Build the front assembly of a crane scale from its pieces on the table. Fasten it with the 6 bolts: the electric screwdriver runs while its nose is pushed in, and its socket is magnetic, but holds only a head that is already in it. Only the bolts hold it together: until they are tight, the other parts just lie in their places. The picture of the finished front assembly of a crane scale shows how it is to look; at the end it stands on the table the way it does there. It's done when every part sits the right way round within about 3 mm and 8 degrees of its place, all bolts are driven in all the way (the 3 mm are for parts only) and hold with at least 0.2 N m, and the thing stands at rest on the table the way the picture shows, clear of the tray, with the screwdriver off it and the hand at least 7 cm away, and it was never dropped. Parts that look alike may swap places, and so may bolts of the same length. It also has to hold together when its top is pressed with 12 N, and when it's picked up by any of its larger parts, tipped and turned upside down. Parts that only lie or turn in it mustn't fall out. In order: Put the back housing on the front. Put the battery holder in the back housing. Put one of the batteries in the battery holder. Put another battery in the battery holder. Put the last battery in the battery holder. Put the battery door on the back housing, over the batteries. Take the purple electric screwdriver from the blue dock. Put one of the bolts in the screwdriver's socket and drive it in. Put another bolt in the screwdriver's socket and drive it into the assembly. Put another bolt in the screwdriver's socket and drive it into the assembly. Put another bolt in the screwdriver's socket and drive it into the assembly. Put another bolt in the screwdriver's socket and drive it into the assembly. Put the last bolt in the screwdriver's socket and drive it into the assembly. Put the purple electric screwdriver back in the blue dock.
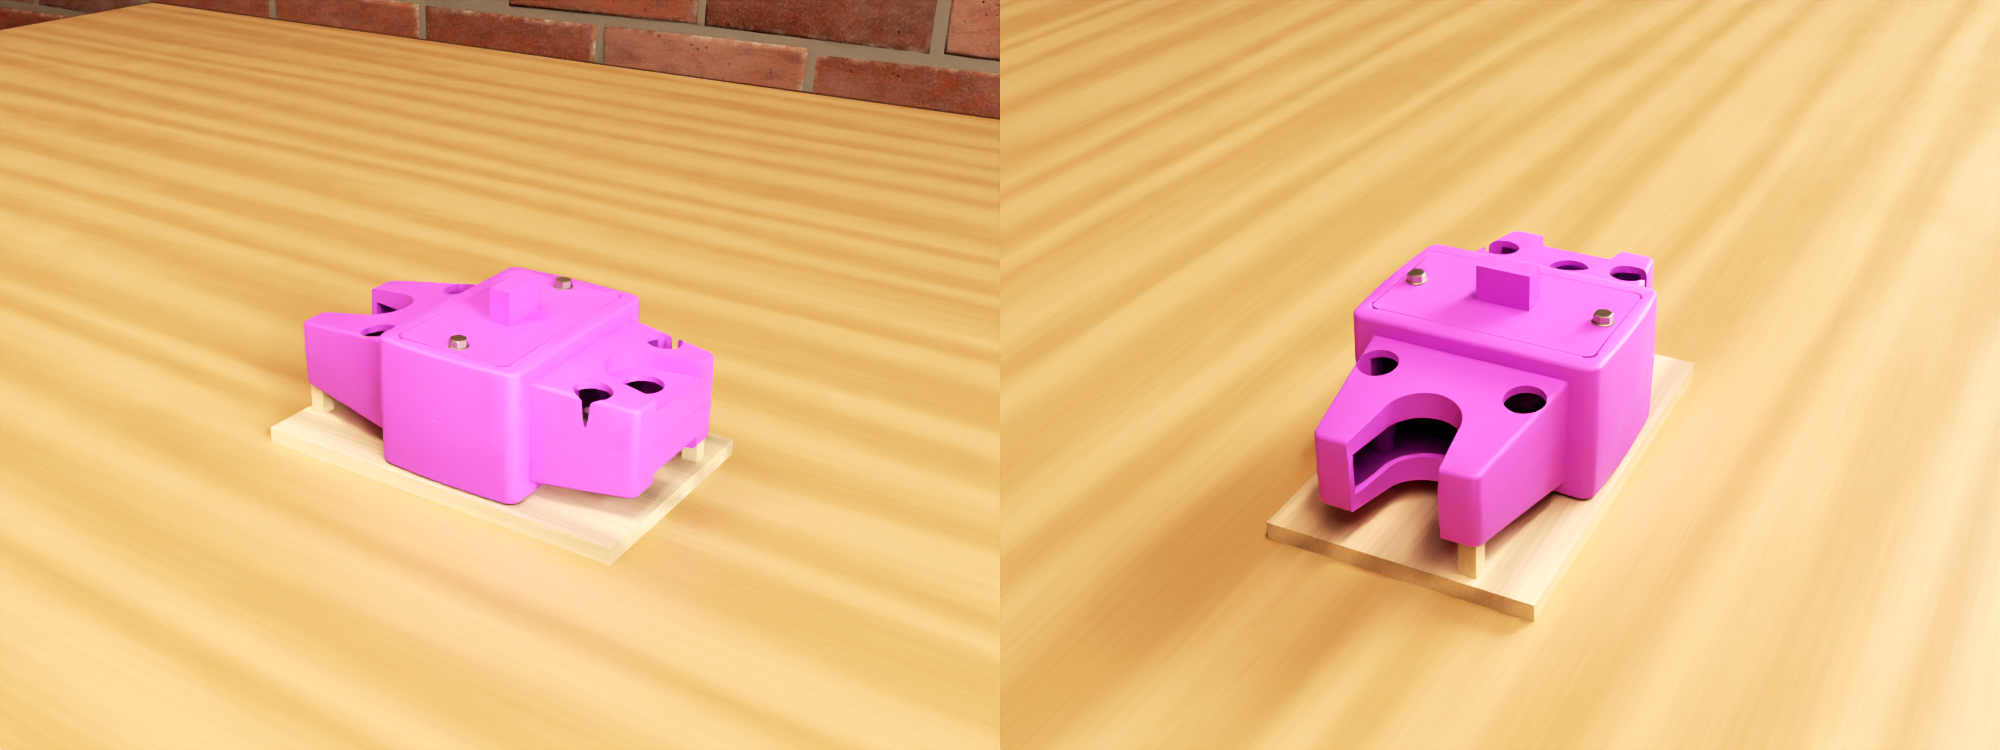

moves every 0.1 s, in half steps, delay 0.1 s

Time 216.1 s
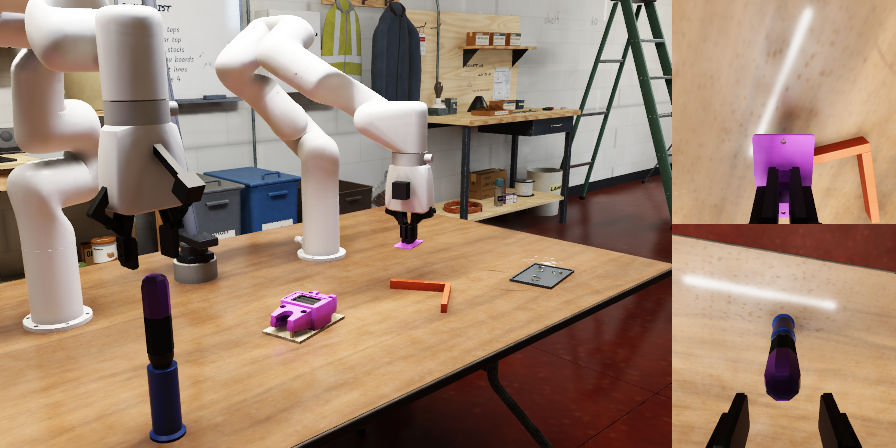C515 R444558443500600500434500425050e382482529 L541593588500600500583500444007e451494632

L421494407500580500500
L422492413500576500500
L415492415499576502500e523482519
L417492416497572500500
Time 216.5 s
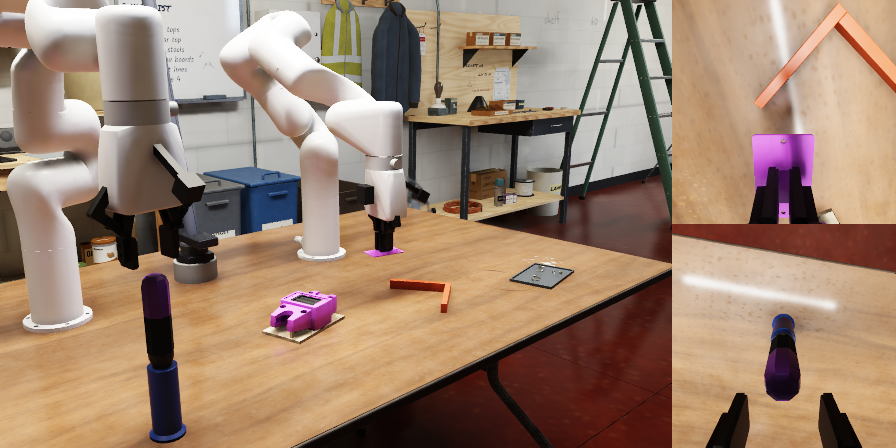C515 R444558443500600500434500425050e382482529 L525592570501600501540500408007e454491638

L417494416497570500500
L418496417500566500500e540482487
L418500417500562500500
L419502416498560499500
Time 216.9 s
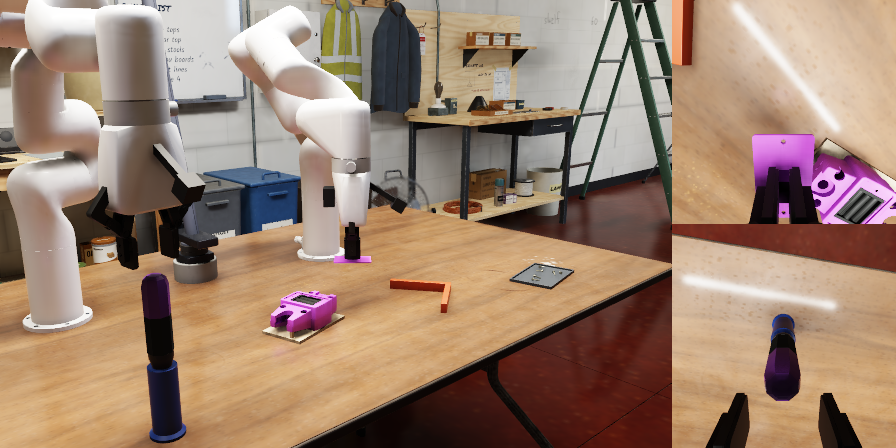C515 R444558443500600500434500425050e382482529 L508591553500600500490500401007e460488638

L421510423498554499500
L426520427497548500500
L442534445499536502500
L468546470499522502500
